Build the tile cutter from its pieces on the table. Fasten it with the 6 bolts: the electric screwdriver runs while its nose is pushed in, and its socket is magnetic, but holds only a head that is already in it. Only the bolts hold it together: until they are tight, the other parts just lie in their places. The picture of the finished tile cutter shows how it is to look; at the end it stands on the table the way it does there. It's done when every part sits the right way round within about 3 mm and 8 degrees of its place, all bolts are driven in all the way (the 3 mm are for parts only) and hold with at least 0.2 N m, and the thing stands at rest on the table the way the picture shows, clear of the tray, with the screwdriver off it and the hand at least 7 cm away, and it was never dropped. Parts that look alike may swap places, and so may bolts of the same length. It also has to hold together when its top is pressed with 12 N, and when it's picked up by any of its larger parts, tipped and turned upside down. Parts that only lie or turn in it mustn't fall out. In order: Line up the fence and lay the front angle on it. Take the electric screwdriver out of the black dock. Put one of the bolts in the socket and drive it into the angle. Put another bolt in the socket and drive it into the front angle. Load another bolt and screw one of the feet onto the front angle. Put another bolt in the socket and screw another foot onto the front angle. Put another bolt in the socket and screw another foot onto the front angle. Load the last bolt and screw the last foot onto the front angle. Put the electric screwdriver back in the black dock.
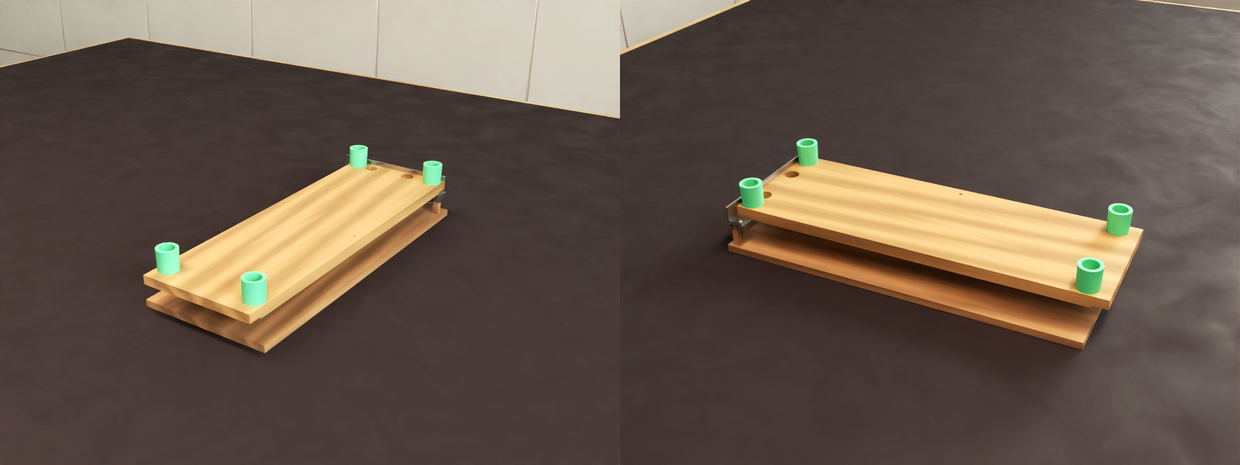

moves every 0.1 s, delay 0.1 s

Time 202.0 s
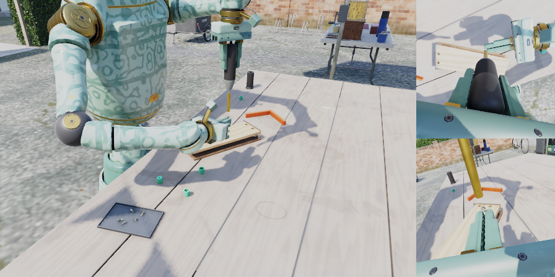C528 R516607475555516582583498445002e416584419 L515562475498600500412498453036e521520546

L500501501
L500504500
R499500501 L500506500
L499506500
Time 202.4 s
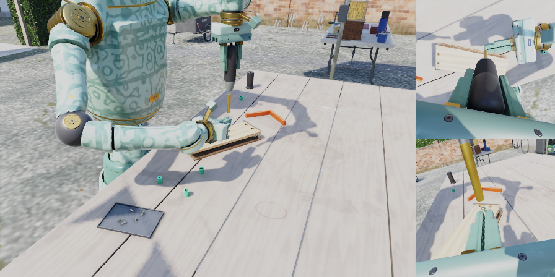C528 R516606475555516582583498445001e416584418 L516564475498600500412498453036e522521546

R499499501 L499504501
hold
L499499500
hold
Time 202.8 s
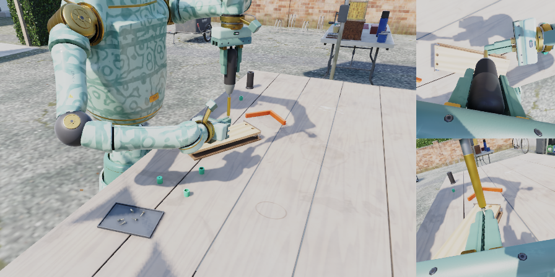C528 R516606476555516582583498445001e416584418 L516566475498600500412498453036e522522546

hold
L500498501
hold
hold
